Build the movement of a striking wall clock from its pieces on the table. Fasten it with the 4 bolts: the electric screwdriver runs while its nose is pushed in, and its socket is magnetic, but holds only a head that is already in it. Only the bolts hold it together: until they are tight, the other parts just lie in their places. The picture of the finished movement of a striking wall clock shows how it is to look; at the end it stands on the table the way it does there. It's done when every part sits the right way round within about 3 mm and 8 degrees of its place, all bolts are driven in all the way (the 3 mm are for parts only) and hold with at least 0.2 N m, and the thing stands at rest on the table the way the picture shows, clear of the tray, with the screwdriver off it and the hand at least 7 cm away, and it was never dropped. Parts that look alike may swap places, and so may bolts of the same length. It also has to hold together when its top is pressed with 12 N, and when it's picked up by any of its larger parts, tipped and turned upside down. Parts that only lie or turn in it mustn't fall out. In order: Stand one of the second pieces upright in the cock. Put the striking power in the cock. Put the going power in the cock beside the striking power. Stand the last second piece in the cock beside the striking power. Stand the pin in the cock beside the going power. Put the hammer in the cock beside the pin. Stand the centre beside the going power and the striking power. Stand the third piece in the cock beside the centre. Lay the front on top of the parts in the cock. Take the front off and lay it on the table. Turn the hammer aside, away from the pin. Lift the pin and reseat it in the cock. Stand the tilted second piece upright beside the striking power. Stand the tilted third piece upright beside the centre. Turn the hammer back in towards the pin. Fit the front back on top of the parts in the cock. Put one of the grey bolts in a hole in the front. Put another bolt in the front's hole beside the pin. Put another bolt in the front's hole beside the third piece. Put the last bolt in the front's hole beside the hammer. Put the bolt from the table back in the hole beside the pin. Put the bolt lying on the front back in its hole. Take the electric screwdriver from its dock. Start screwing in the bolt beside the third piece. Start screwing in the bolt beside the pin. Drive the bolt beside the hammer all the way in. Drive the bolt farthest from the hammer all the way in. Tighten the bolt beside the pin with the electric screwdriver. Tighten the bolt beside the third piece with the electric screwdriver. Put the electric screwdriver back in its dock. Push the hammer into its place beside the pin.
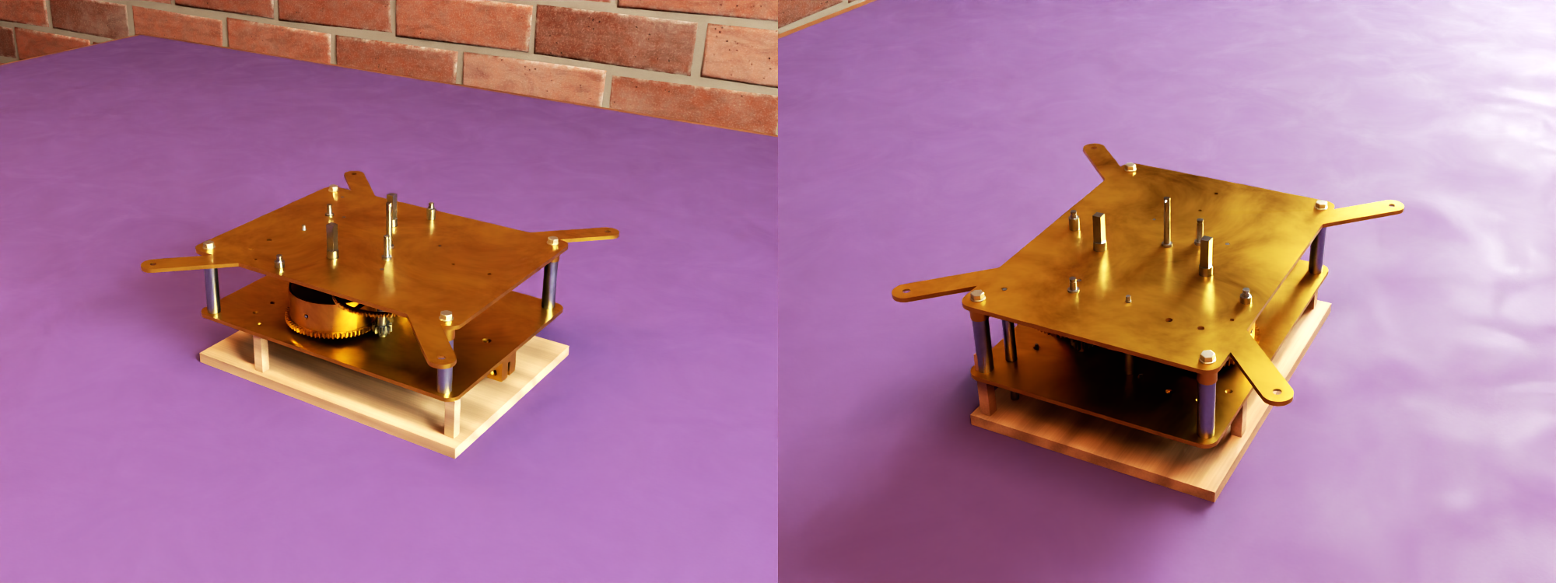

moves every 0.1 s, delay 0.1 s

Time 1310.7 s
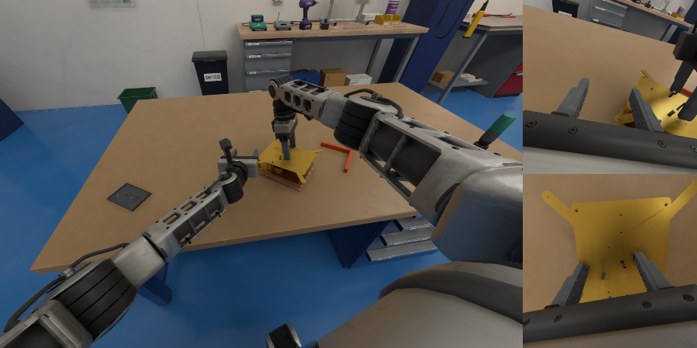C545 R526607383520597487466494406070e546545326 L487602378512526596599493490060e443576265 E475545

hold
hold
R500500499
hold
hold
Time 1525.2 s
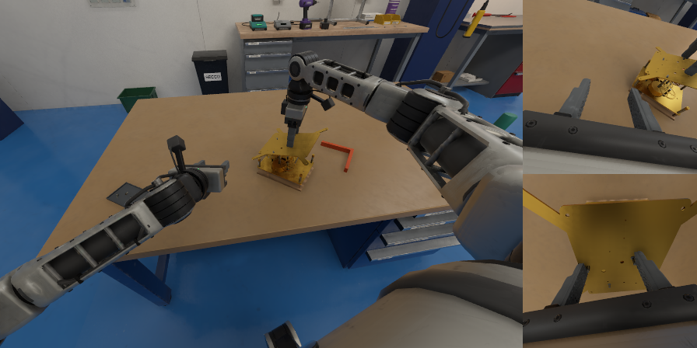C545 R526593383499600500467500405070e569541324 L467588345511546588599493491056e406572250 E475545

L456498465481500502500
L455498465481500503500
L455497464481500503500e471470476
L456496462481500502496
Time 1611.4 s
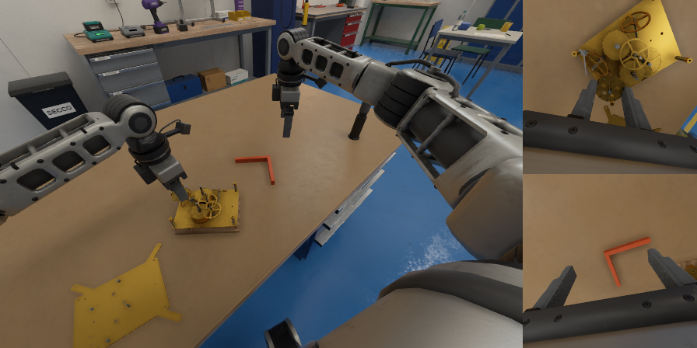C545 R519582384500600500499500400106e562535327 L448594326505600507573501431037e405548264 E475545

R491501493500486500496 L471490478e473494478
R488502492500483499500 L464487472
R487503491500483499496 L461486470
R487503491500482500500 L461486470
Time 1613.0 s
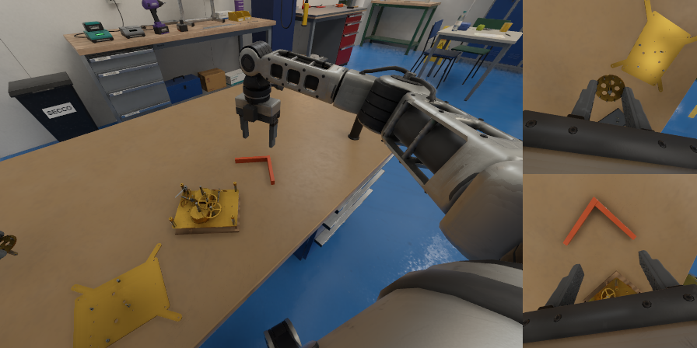C545 R497586369502600500587498451078e555537327 L393576283505600507573501431037e375536210 E475545

R488503490500481500497 L500499500
R488503490500481500500
R488503491499482500497
R488503491499482500500
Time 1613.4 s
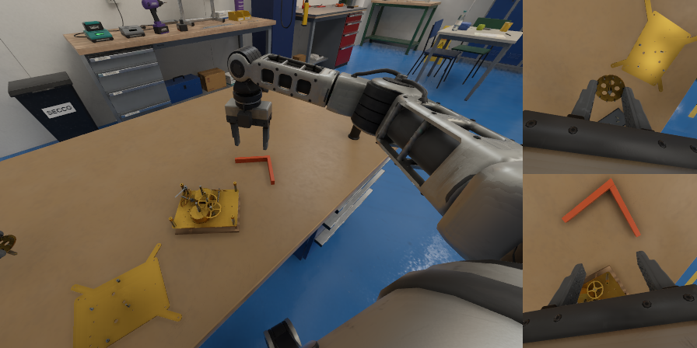C545 R492587365502600500597498478072e553538327 L393576283505600506573501431037e375535210 E475545

R488503491499482500497
R487503490499482499500
R487503490499482499497
R488502492500481500500
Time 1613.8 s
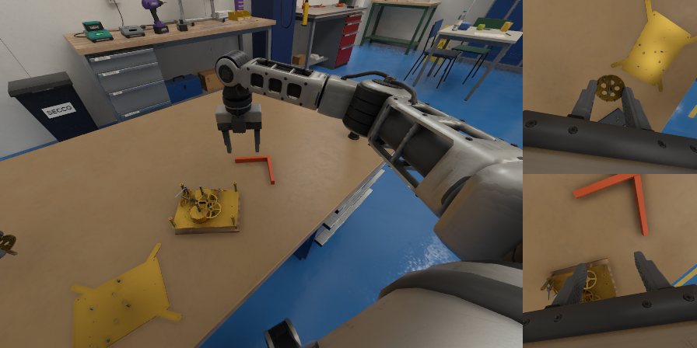C545 R486588360503600499600497505066e549539327 L393576283505600506573501431037e375535210 E475545

R488502492499481500496e492497500
R488502492499482500500
R487501492499482500500
R487502492499482500500
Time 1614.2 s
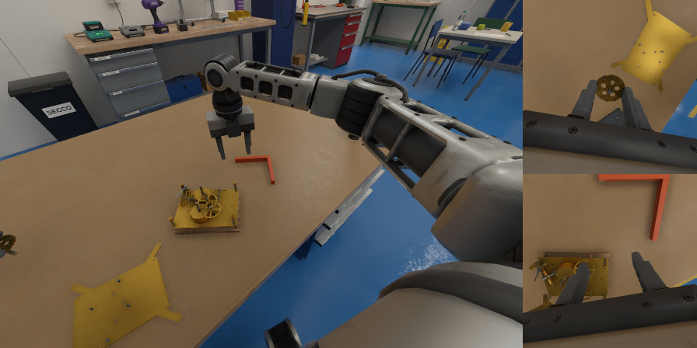C545 R481589357504600499594497533062e545538327 L393576283505600506573501431037e375535210 E475545

R487503492500482500494
R487503491500481500500
R487503490499481500497
R487503490499482499500
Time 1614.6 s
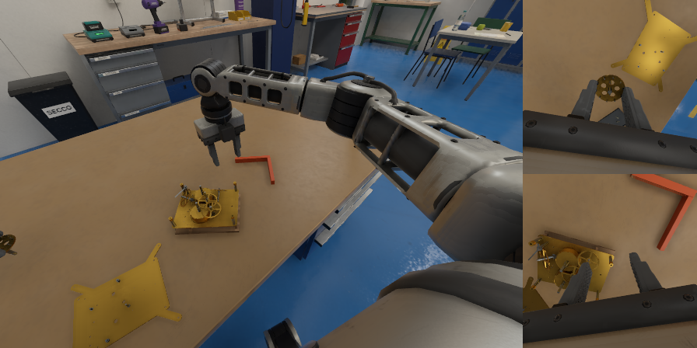C545 R476590353504600499581497559053e541539327 L393576283505600506573501431037e375535210 E475545

R487502491499482499497
R487501491499482500500
R488502491499482500497
R488503490499481500500
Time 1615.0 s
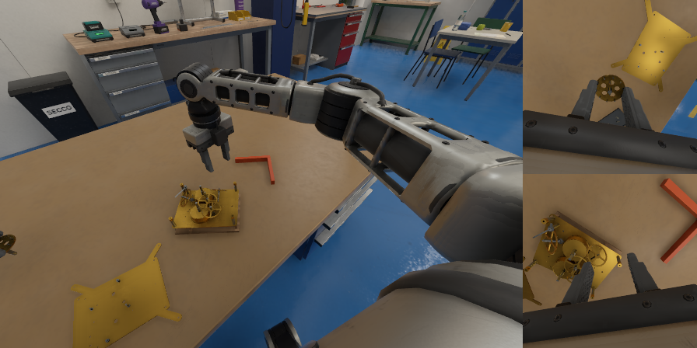C545 R470591349505600499562498579047e536539326 L393576283505600506573501431037e375535210 E475545

R488503491499481500497
R487503491499482500500e489497498
R487503491499482500497
R487502491499482500500
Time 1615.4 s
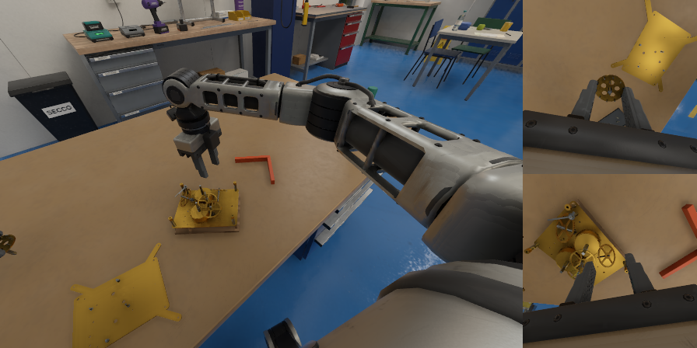C545 R464592345505600499537499593041e531538325 L393575283505600506573501431037e375535210 E475545

R488502491499482500497
R487502491499481500500
R486502491499481500497
R485502491499482500500
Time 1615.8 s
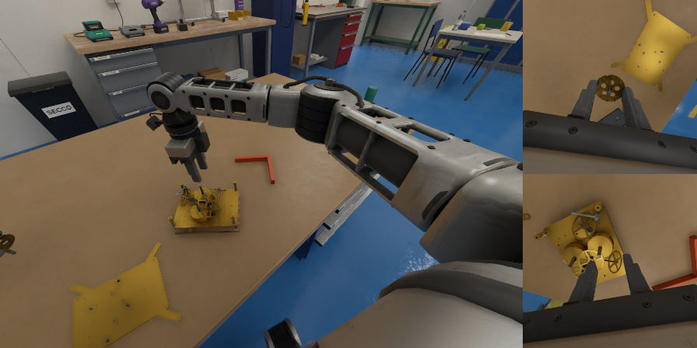C545 R459593341506600499509500600035e526538323 L393575283505600506573501431037e375535210 E475545

R486503491499483500497
R488503492499483500500
R489502492499484500500
R490502492499486500500
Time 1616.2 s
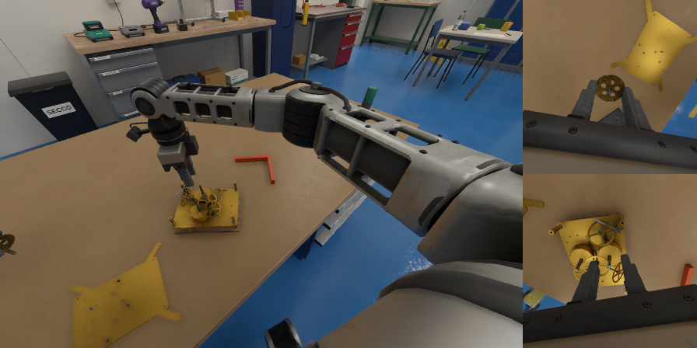C545 R453594337506600499483502598032e520539321 L393575283505600506573501431037e375535210 E475545

R494502494499490500500
R498501497500495500500
R500500500500499500503
hold
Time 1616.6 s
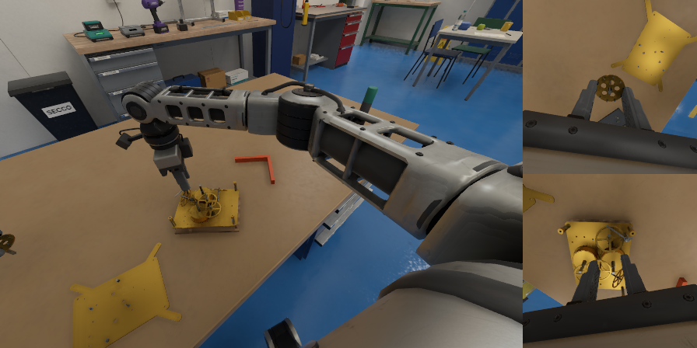C545 R451595335507600499470503595032e517539320 L393575283505600506573501431037e375535210 E475545

hold
R500500500500500500495
hold
hold
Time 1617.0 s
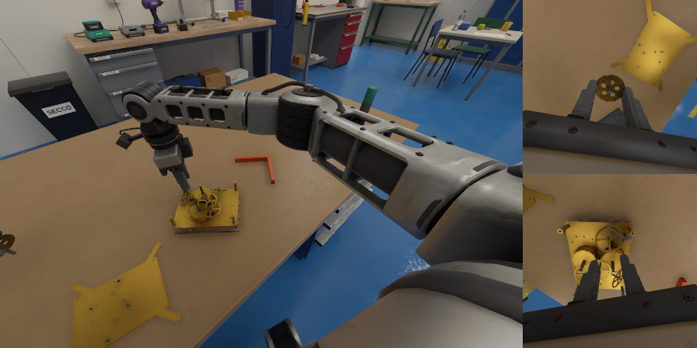C545 R451595335507600499471503596030e517539320 L393575283505600506573501431037e375535210 E475545

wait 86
R500495500
R500486501
R501480501
R501479499e501486502
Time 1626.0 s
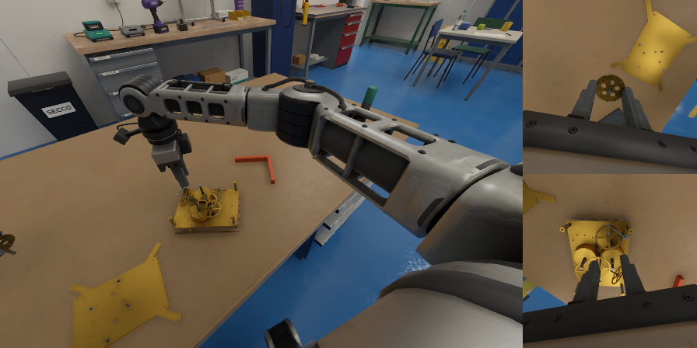C545 R451591335507600499471503596030e517538320 L393575283505600506573501431037e375535210 E475545

R500483499
R500491500
R500498500
hold
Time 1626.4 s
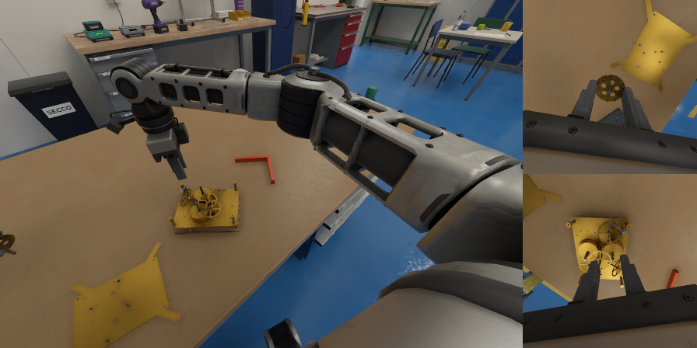C545 R451585335507600499471503596030e518534321 L393575283505600506573501431037e375535210 E475545

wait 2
B501500502
R496500498500499500500 L498500496500499500500 B504500514
R487500494500497500500 L493500488500497500500 B509500532
R477500489500495500500 L487501478500495500500 B514501548
R474500487500494500500 L486501475500494500500 B517501556
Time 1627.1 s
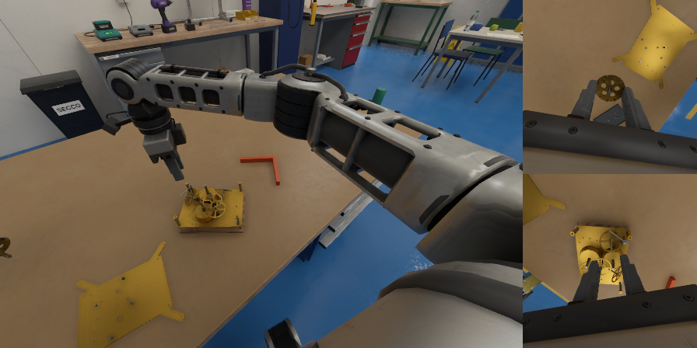C545 R448585334506600499469503595030e515534319 L392575280505600507574501433037e374535207 E475545

R481500490501495500500 L491500481500495500500 B517501554
R494500496 B513500544
R508500504500501500500 L504499507499502500500 B508500527
R519500510500505500500 L510500519499505500500
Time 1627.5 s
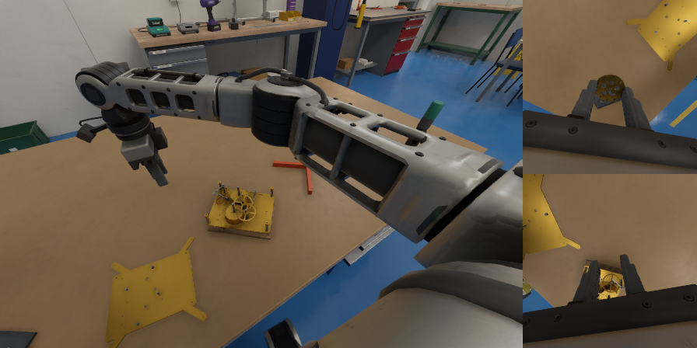C545 R441585330507600500462503593030e508533315 L388576273504600507578501438037e375534199 E475545

R524500513500506500500 L513500525500506500500
R521500511500505500500 L511500521500505500500
R512500505500503500500 L506500511
R504500502 L502500504501501500500
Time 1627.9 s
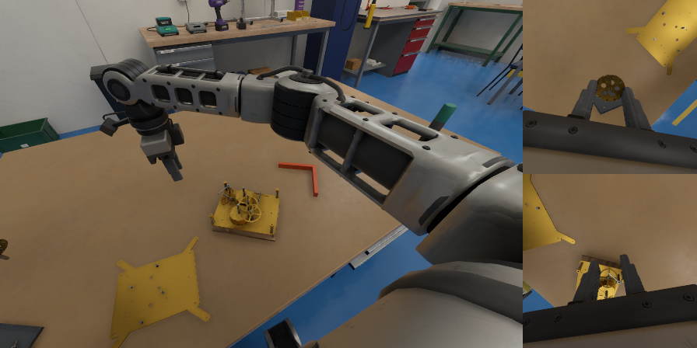C545 R449585334507600500469503595030e516534320 L392575281505600506573500432037e375536209 E475545

R501500500
hold
hold
hold
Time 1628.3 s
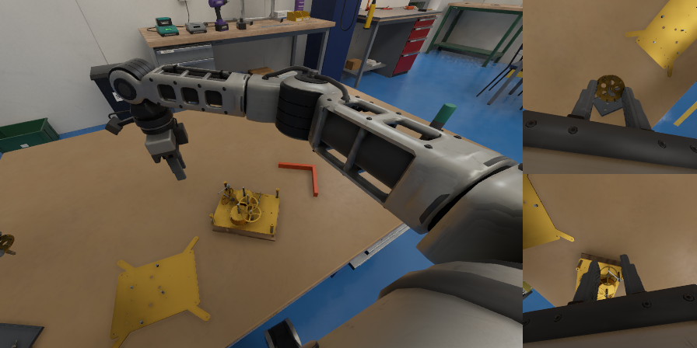C545 R451585335507600499470503595030e517534320 L393575283505600507573501431037e375536210 E475545

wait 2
R501501500500499500500
R509504500500493501500
R517509499500487502500
R522511499500483503500
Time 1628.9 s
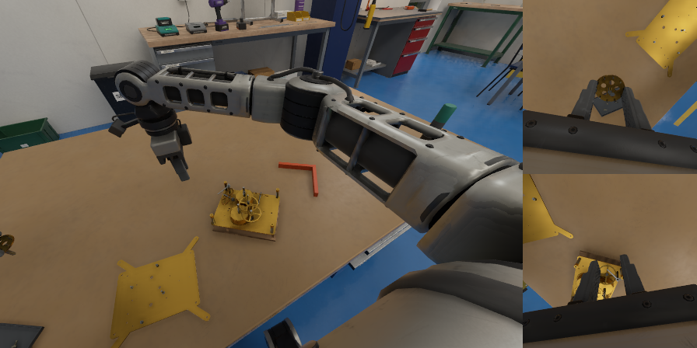C545 R453586335506600500463502593030e519535321 L393576283505600507573501431037e375536210 E475545

R523512500500482503500
R522512500500482503500
R522513499500482502500
R521513499500483502500
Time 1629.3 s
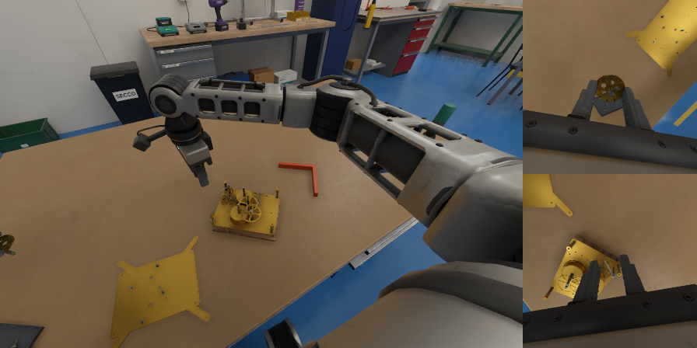C545 R463592335501600501440500580030e532539325 L393575283505600507573501431037e375536210 E475545

R519511499500485502500
R511506499500491501500
hold
hold
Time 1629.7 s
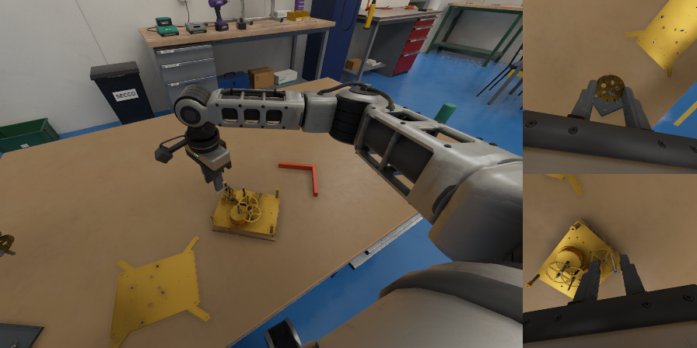C545 R469595334499600502426498568030e542541326 L393575283505600507573501431037e375536210 E475545

hold
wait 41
R500500500500500500487
R500508500500499500500
R499518501501499499479
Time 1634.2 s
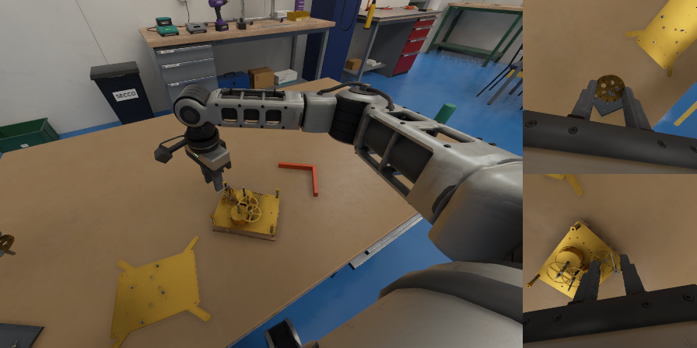C545 R469595334499600502427498568030e542541326 L393575283505600507573501431037e375536210 E475545

R500521500501499498500
R500518500
R501514500500499499500
R501511500
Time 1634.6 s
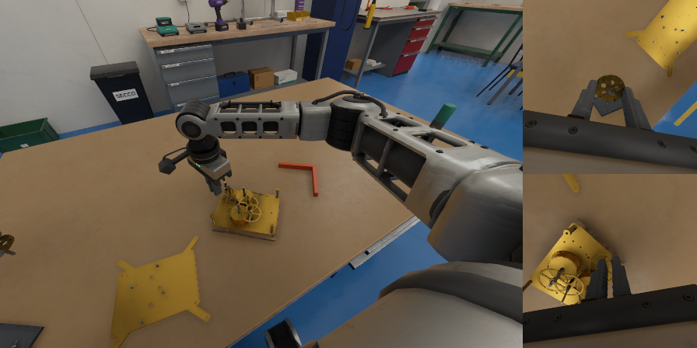C545 R469603334501600502426499567009e540545326 L393575283505600507573501431037e375536210 E475545

R499507501500502500500
R498504502499505501500e498499500
R497501503499509501500
R497500505498513501500
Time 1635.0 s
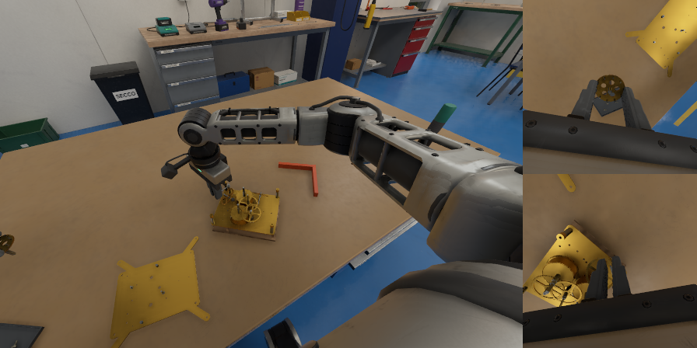C545 R469607335501600502428500569009e540546325 L393576283505600507573501431037e375536210 E475545

R496500505498515501500
R496500505500516500500
R496500505500516500500
R497500505500516500500
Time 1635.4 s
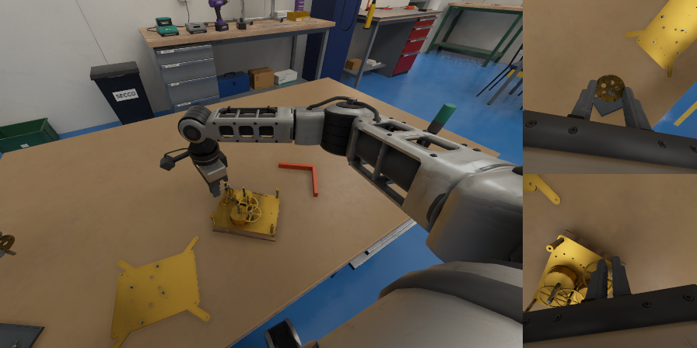C545 R467607337500600500444500583009e538547325 L393576283505600507573501431037e375536210 E475545

R498500505500515500500
R497500506500515500500
R497500506500516500500
R498500506501516500500
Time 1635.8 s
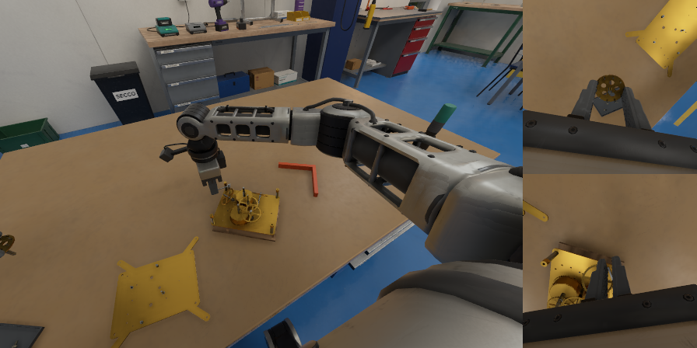C545 R466607339500600499465501594009e536547324 L393576283505600507573501431037e375536210 E475545

R499499506501515500500
R499499505500514500500
R499500503500510500500
hold
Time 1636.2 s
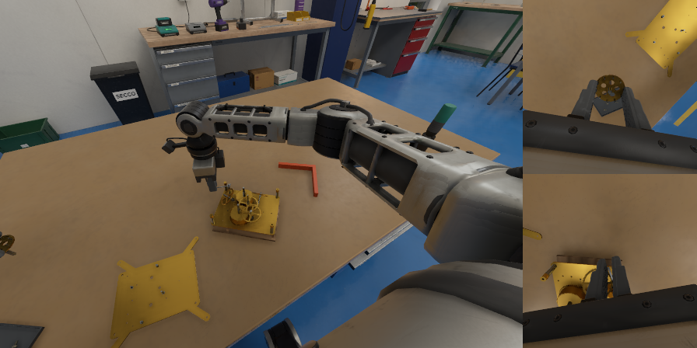C545 R465607342500600500488500599009e535548324 L393576283505600507573501431037e375536210 E475545

hold
hold
hold
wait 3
R500494500
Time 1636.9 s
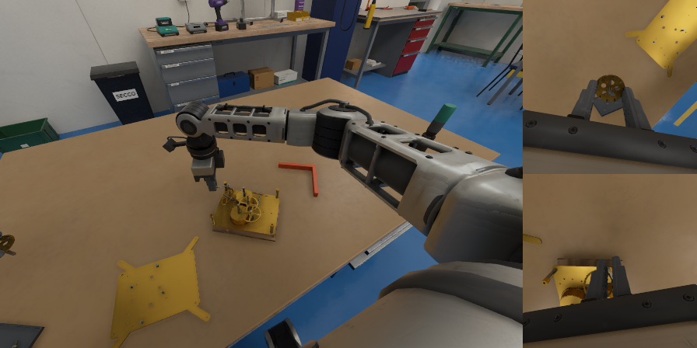C545 R465607342500600500491500600009e535548324 L393576283505600507573501431037e375536210 E475545

R501487500500500500503
R502484498501503497500
R503487494502507493507e491488501
R503490491504509490500
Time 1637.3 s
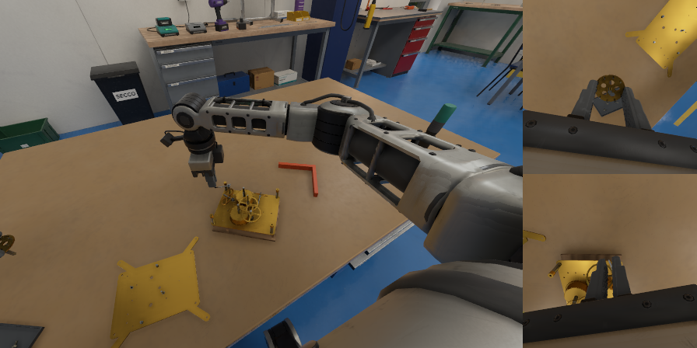C545 R466602341503600501495499600009e535546324 L393576283505600507573501431037e375536210 E475545

R504491491505510488510
R504492491506511488500
R503492491507512488504
R503491490507511489500e482490495
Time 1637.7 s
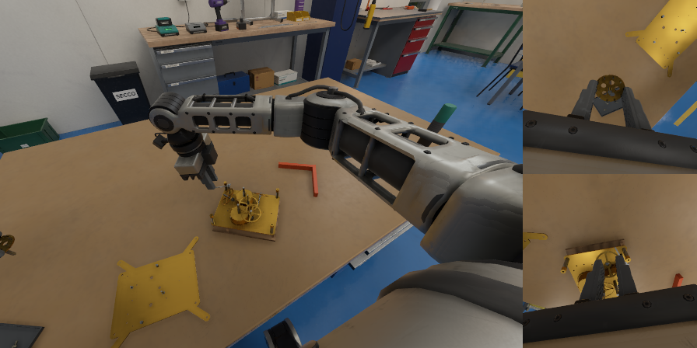C545 R468598337521597507510491599023e528542324 L393576283505600507573501431037e375536210 E475545

R504492491506509490500e484486496
R503495494504506493500
hold
hold
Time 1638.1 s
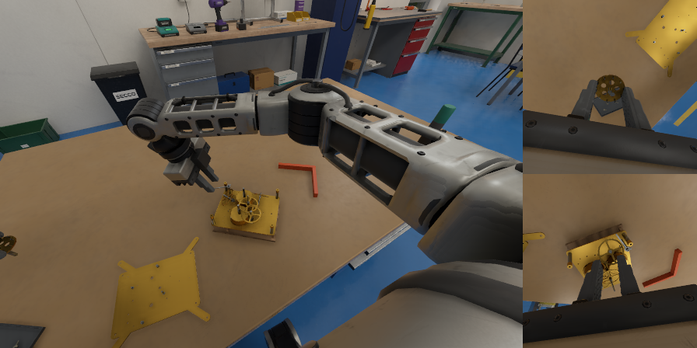C545 R469596334534593511519481596023e522538322 L393576283505600507573501431037e375536210 E475545

hold
hold
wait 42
R502506501500500500495
R505516502
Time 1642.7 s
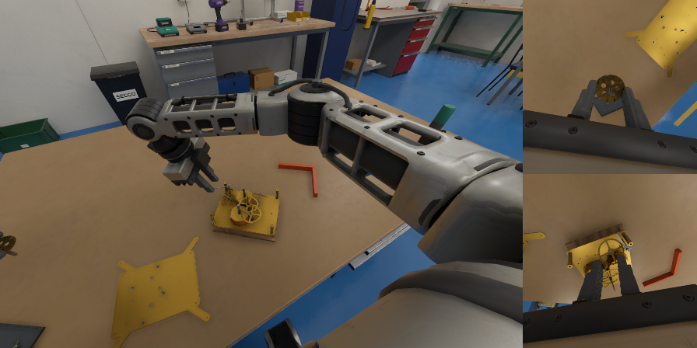C545 R469596334534593511519481596023e522538322 L393576283505600507573501431037e375536210 E475545

R507521502500500500493
R508520503
R506517503
R505513502
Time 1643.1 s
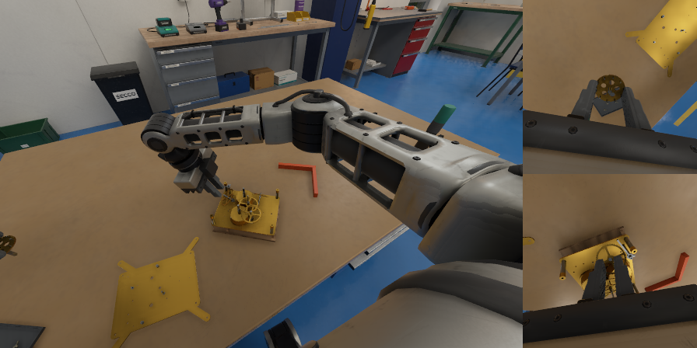C545 R472604335534593511519481596014e524542322 L393576283505600507573501431037e375536210 E475545

R504510502500500499500
R504510502
R502509501
hold
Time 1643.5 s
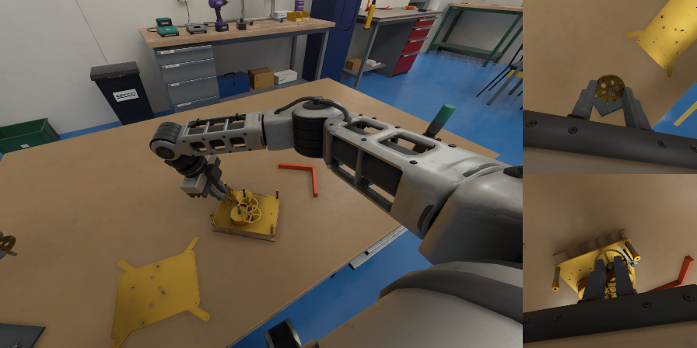C545 R474609336535593511519481596014e525545322 L393576283505600507573501431037e375536210 E475545

hold
R500499500500500500486
hold
hold
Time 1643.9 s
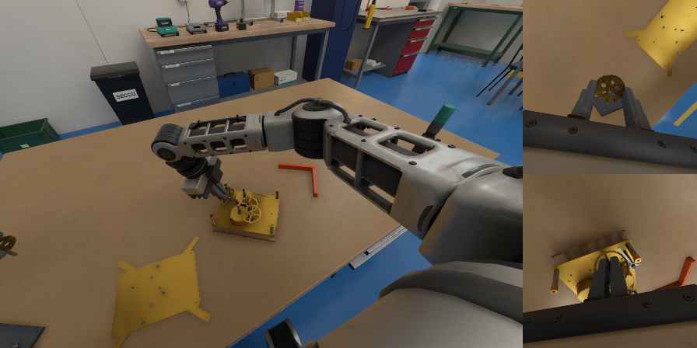C545 R474610336535593511519481596004e525545322 L393576283505600507573501431037e375536210 E475545

hold
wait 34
R500498498
R499496496
R498494495e499494502
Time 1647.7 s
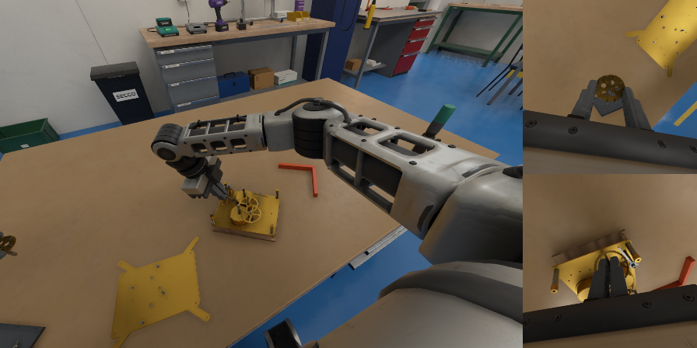C545 R474609336535593511519481596004e525545322 L393576283505600507573501431037e375536210 E475545

R497491495
R498480498
R499470500
R500470500e502479503
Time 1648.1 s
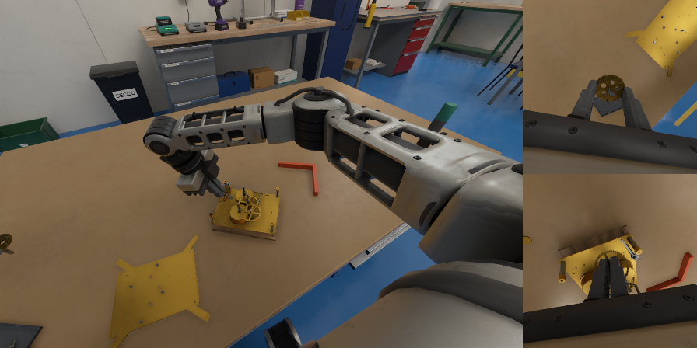C545 R473603334535593511519481596004e525540323 L393575283505600507573501431037e375535210 E475545

R500475500e500477502
R500485500
hold
hold
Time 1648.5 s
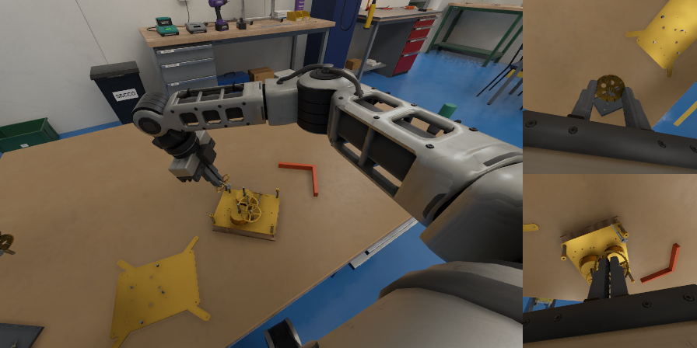C545 R473593334535593511519481596004e525533324 L393575283505600507573501431037e375536210 E475545

hold
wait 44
R500500500500502501500
R501501500503506502500
R503501500506510503500
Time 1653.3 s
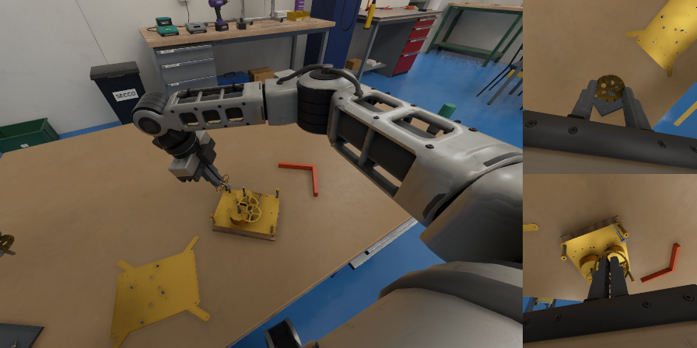C545 R473593334535593511520481596004e525533324 L393575283505600507573501431037e375536210 E475545

R504501501508513503500
R503501501508515504500
R502501500508515504500
R502501501508515504500
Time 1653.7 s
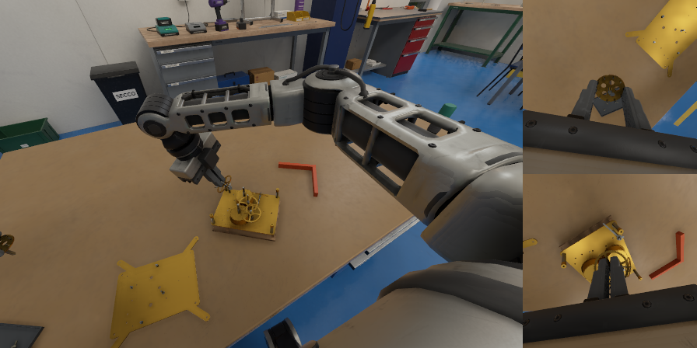C545 R474593334532593515539473588004e528534324 L393575283505600507573501431037e375536210 E475545

R502501501508515505500
R503500501508515505500e506498502
R503500500507515505500
R503500501507515505500
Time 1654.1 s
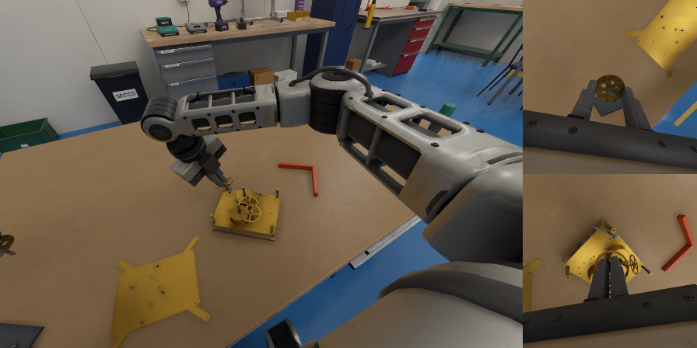C545 R475594335530594519559466573004e530534325 L393575283505600507573501431037e375536210 E475545

R502501501508515505500
R502501501508515505500
R502501501507514506500
R503501501507514506500
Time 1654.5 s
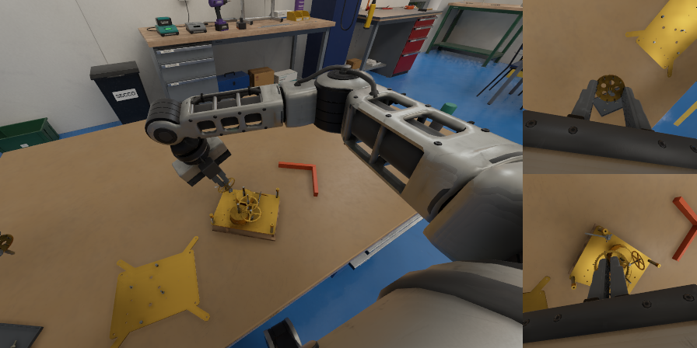C545 R476594335527593523577464553004e533534326 L393575283505600507573501431037e375536210 E475545

R503501501507515506500
R503500500507515506500
R503501500507515506500e506499501
R503501500507515506500
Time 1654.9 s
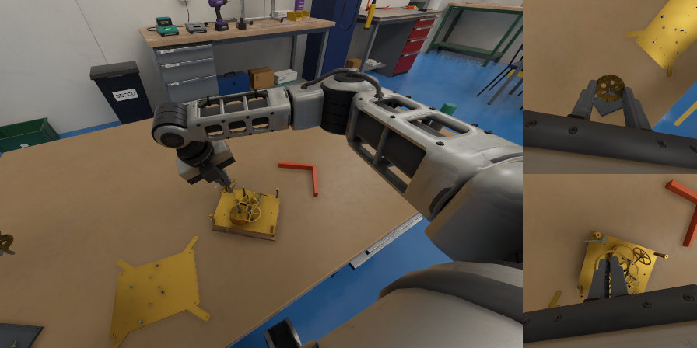C545 R477594335524593528590468531004e535536326 L393575283505600507573501431037e375536210 E475545

R503501501506514507500
R503501501506514507500
R503501502507515507500
R502500502507515507500
